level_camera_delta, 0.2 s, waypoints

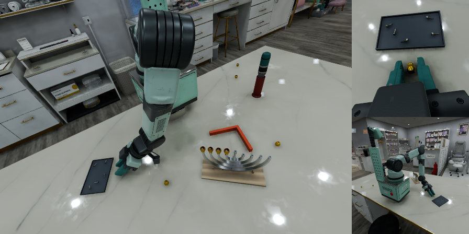R -311 551 319, -75 64 -15, -19 0 98, 27. Camera 1330, -10 68 72, 99 15 0

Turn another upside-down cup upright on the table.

R500500500500500500487
